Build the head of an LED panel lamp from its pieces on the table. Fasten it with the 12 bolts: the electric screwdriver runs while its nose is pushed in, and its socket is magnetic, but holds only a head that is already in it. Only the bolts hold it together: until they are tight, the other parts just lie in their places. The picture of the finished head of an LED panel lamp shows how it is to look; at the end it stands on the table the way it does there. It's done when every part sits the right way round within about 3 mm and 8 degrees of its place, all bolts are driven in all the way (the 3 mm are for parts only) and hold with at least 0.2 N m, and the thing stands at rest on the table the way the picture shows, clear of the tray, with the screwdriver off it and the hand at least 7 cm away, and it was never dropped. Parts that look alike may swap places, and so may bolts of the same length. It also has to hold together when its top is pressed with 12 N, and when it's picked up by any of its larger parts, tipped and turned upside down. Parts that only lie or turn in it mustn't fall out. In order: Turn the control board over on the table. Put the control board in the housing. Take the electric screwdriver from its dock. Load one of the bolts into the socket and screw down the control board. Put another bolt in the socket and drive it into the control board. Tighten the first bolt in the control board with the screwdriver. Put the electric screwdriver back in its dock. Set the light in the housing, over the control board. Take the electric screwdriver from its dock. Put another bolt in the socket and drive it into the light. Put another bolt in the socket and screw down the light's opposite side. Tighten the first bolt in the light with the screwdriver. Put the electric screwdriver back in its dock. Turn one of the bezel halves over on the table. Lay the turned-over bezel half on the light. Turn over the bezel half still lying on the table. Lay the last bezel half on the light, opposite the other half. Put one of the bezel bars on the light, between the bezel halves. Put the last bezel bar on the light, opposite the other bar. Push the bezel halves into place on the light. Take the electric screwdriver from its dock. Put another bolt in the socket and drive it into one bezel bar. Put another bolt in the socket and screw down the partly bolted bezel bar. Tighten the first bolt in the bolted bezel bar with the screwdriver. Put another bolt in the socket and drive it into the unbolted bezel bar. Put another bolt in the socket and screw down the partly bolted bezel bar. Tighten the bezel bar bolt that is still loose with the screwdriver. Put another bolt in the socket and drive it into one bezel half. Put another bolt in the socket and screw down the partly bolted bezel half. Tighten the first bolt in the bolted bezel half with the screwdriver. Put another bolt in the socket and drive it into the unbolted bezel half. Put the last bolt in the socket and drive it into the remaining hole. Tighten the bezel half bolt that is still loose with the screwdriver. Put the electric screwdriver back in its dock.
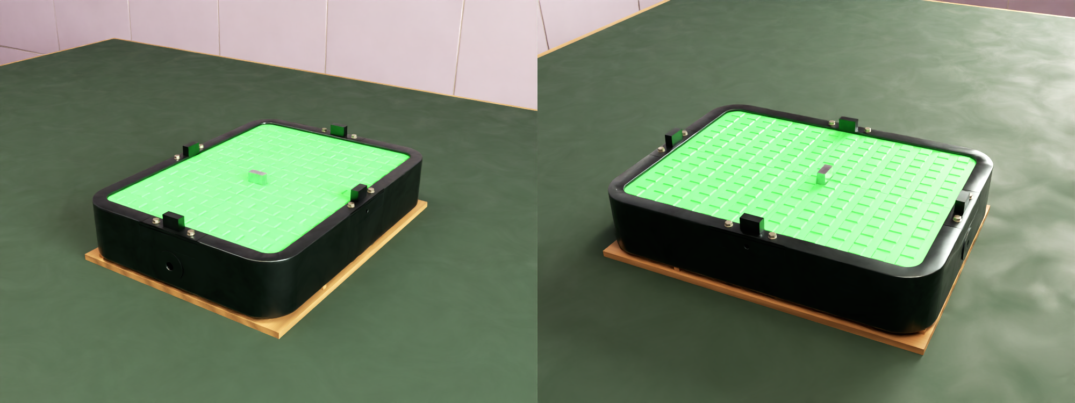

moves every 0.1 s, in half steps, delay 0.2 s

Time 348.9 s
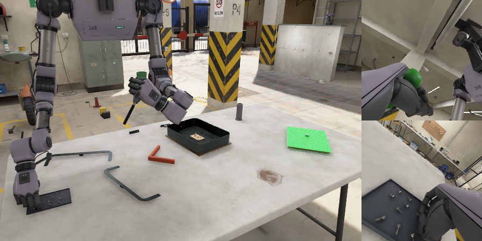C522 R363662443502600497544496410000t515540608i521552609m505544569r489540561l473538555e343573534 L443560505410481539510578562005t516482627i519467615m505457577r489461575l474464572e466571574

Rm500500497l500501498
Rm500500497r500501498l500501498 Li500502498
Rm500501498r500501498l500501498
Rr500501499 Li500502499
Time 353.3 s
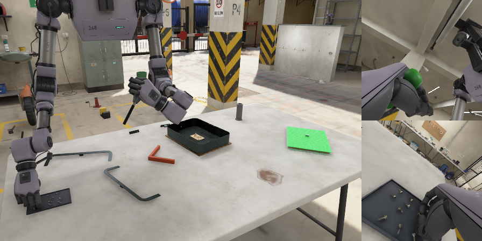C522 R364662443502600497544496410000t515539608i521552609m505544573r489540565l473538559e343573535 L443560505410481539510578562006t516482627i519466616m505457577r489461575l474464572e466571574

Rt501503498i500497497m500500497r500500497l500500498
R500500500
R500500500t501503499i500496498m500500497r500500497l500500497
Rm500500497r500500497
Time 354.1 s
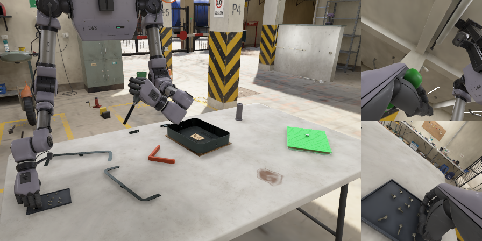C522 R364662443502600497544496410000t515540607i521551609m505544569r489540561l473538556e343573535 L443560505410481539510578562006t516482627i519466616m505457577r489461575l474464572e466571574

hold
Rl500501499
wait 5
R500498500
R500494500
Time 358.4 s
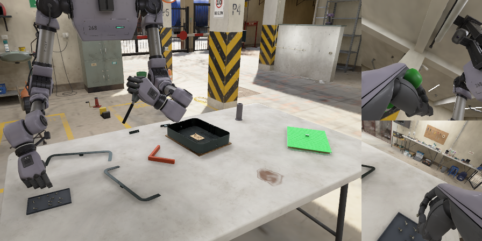C522 R381639445526595515551500414000t515540608i521550609m505544566r488541558l473539553e337572534 L442559504409486539513580559005t516482627i519467616m505457577r489461575l474464572e465571572

R570446507522488468500 L495494495495500495500
R568446506522490470500 L495494495496500493500
R568446506524490469500 L495494495496498493500
R568448508524488469500 L493494494495498495500
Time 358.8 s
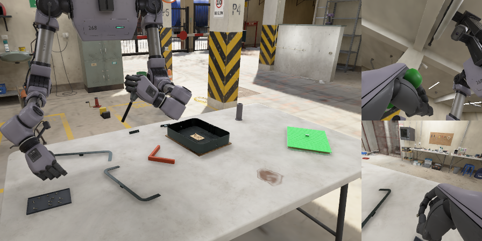C522 R395627447543584532559500419000t515540608i521550609m505544566r488541558l473539553e340571527 L440558503408490539516580557005t516482627i519467616m505457577r489461575l474464572e464571571

R568448506522488468500 L493494496495500495500
R569448504520490470500 L493492496495500495500
R569448504522490470500 L493492496496498493500
R566452506522490470500 L493494496
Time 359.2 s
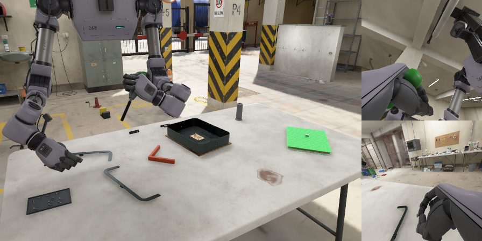C522 R411615449557567548565499424000t515540608i521550609m505544566r488541558l473539553e345569520 L439557502408495538518581555005t516482627i519467616m505457577r489461575l474464572e463571570

R566450508522490470500t501504499 L495494497497500495500
R566450508522488470500 L495494497495500495500
R568452506519488472500 L495492495496498493500
R566454506519490474500i500496497 L493494494496498493500
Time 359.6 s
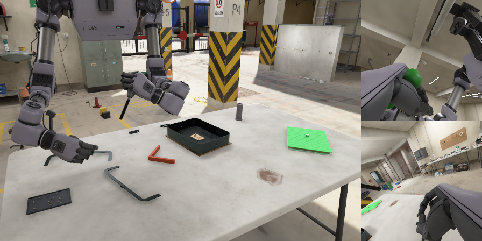C522 R425603452565544562570496429000t515540608i521550609m505544566r488541558l473539553e354566513 L437556501407499538521582554005t516482627i519467616m505457577r489461575l474464572e462570570

R560458506518492476500 L495496497
R542468504515494481500 L497496497497500497500
R520484501
hold
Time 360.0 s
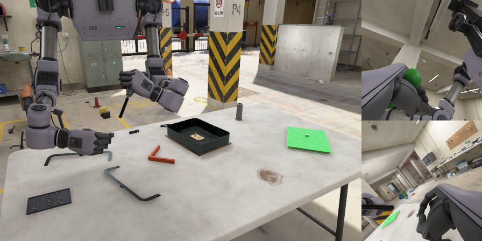C522 R439593453567523571574491433000t515541608i521550609m505544566r488541558l473539553e362563507 L436555500407502537523582552005t516482627i519467616m505457577r489461575l474464572e461570569

hold
R500500500
L500500500
hold
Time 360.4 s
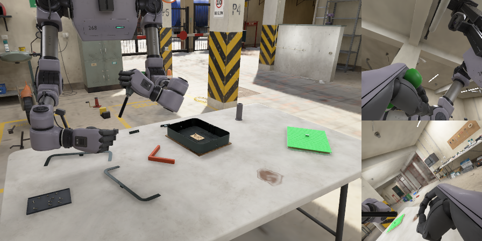C522 R440592453567520572574490434000t515541608i521550609m505544566r488541558l473539553e363563507 L436555500407503537523583552005t516482627i519467616m505457577r489461575l474464572e461570569

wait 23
Ri500496498
hold
R501498502499502496500
R504496507497506485500t501504498
R508492516498514473500
R507488520498524465500
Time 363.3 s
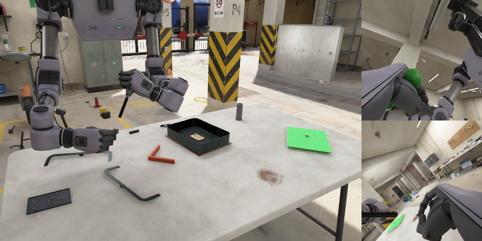C522 R441591453568519571573488433000t515541608i521550610m505544566r488541558l473539553e362563508 L436555500407503537523583552005t516482627i519467616m505457577r489461575l474464572e461570569

R503486521499530461500
R498486516500528467500
R496490507501520478500
R498496501503510488500
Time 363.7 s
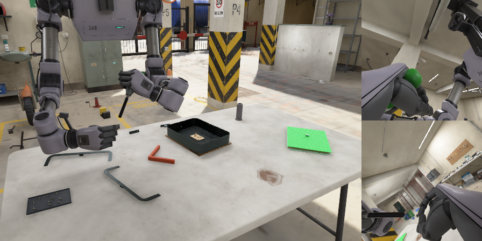C522 R442588457582501558556471422000t515541608i521550610m505544566r488541558l473539553e358568517 L436555500407503537523583552005t516482627i519467616m505457577r489461575l474464572e461570569

R500498500501504496500
hold
hold
hold
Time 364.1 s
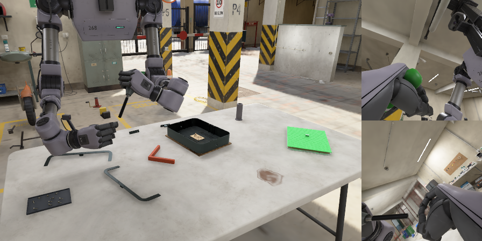C522 R442587457585495552548468418000t515541608i521550610m505544566r488541558l473539553e357569519 L436555500407503537523583552005t516482627i519467616m505457577r489461575l474464572e461570569

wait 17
R500500500501502502500
R501498502501504504500
R502494509501506506500
R502492511502508511500
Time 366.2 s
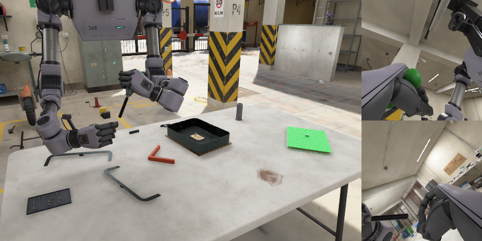C522 R442587457586496551547469418000t515541608i521550610m505544566r488541558l473539553e357570521 L436555500407503537523583552005t516482627i519467616m505457577r489461575l474464572e461570569

R502492511502508511500
R502492509502508511500
R502492509500508508500
R500492508500510508500
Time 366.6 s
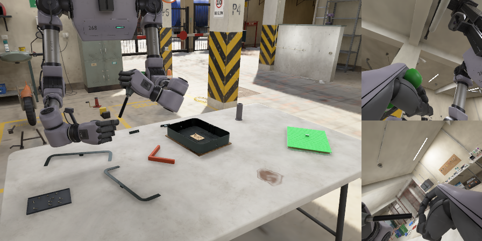C522 R442585459589502546545473415000t515541608i521550610m505544566r488541558l473539553e355572528 L436555500407503537523583552005t516482627i519467616m505457577r489461575l474464572e461570569

R499494506500510508500
R501496504498508508500
R501496502499508506500
R501496502499508506500
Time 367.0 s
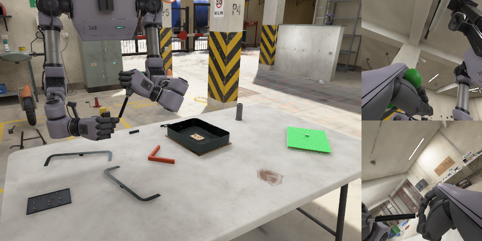C522 R442584461591508540541475412000t515541608i521550610m505544566r488541558l473539553e354574535 L436555500407503537523583552005t516482627i519467616m505457577r489461575l474464572e461570569

R501498502499506506500
R501498502499506504500
R502498500499506504500
R502498500499506504500
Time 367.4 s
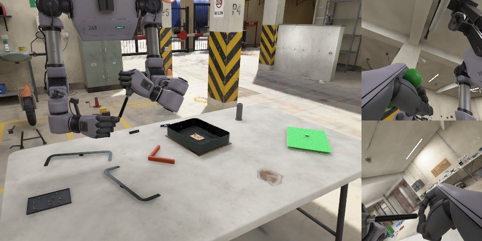C522 R443584461593512535537476410000t515541608i521550610m505544566r488541558l473539553e355575539 L436555500407503537523582552005t516482627i519467616m505457577r489461575l474464572e461570569

R502500500499506504500
R502500500499504504500
R502500500499504506500
R502500500499506506500
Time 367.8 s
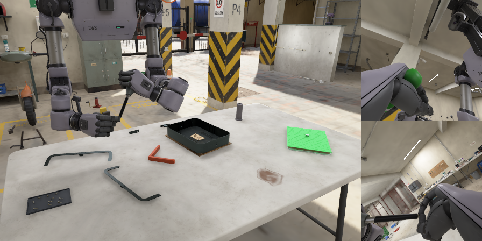C522 R443584461594515531534477409000t515541608i521550610m505544566r488541558l473539553e356575541 L436555500407503537523582552005t516482627i519467616m505457577r489461575l474464572e461570569

R501500502501506504500
R501500502501506504500
R501498502499508506500
R500498502498508508500
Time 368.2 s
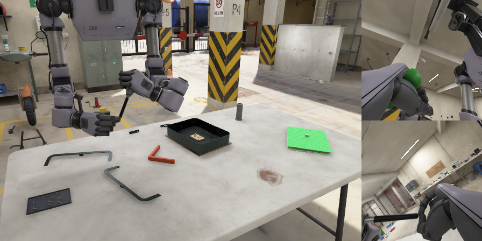C522 R443584461594519527531478408000t515541608i521550610m505544566r488541558l473539553e358575544 L436555500407503537523582552005t516482627i519467616m505457577r489461575l474464572e461570569

R500498502498508508500
R498496500498510508500
R498496501499510506500
R498498501499508506500
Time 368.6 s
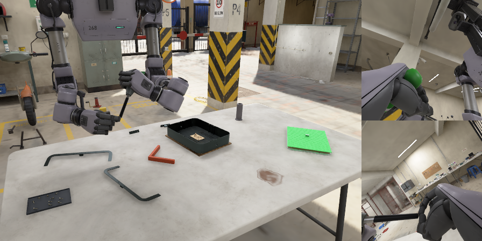C522 R443584461595524521526479406000t515541608i521550610m505544566r488541558l473539553e360575549 L436555500407503537523582552005t516482627i519467616m505457577r489461575l474464572e461570569

hold
hold
hold
hold
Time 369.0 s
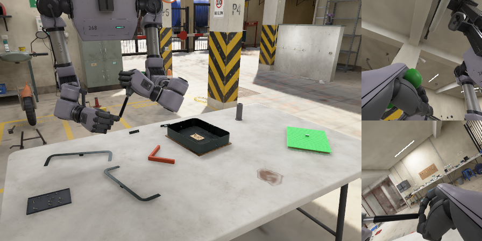C522 R443584461595527517524479405000t515541608i521550610m505544566r488541558l473539553e362575552 L436555500407503537523583551005t516482627i519467616m505457577r489461575l474464572e461570569

hold
hold
R500500500
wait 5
R500500500500500502500m500500499
hold
R502500500500502502500i500497498
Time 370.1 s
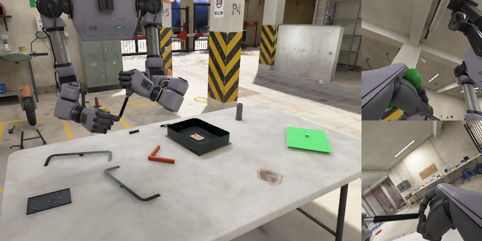C522 R443584461595527517524479405000t515541608i521550610m505544566r488541558l473539553e362575552 L436555500407503537523582552005t516482627i519467616m505457577r489461575l474464572e461570569

R500502498t501503498m500500501
R500502498500502502500r500500501
R499502498500502502500t501503499i500498499m500500502l500500501
R499504498
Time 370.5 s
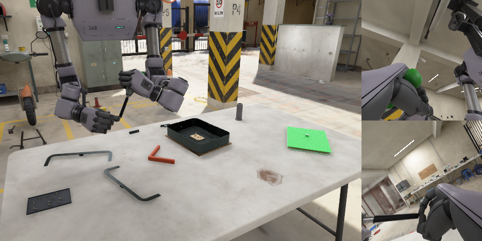C522 R443584461594529516523479405000t515540608i521550610m505544566r488541559l473539553e363575552 L436555500407503537523582552005t516482627i519467616m505457577r489461575l474464572e461570569

R497504495500502502500t501503499r500500501
Rm500500501
Rr500500501l500499501
Rt501502499m500500501
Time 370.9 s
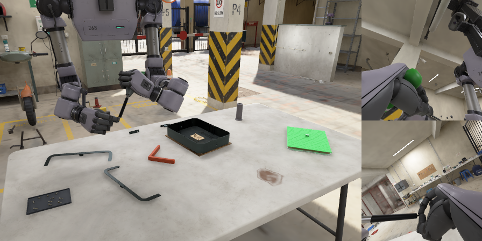C522 R442585460594530515522479405000t515540609i521550610m505544568r488541560l473539554e363575552 L436555500407503537523582552005t516482627i519467616m505457577r489461575l474464572e461570569

hold
hold
Rr500500501
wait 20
R500502500t501501499i500498499m500500501l500500501
Rt501498499i500502499m500500503r500499502l500500502
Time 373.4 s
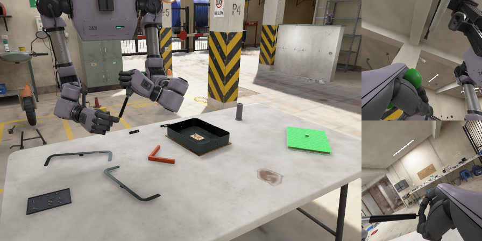C522 R442585460594530515522479405000t515541608i521550610m505544568r488541561l473538555e363575552 L436555500407503537523582552005t516482627i519467616m505457577r489461575l474464572e461570569

Rt501495500i501507500m500500505r500499504l500500504
Ri501508500m500500505r500499504
Rt500496500m500500503
hold
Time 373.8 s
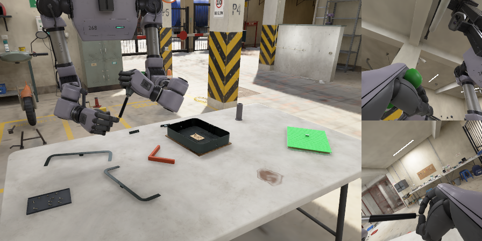C522 R442585460594530515522479405000t516537608i522556609m505544573r489540565l473538559e363575552 L436555500407503537523582552005t516482627i519467616m505457577r489461575l474464572e461570569

R500502498t500499500
R499504494
R497508487
R496516483500498502500 L500502500500498498500
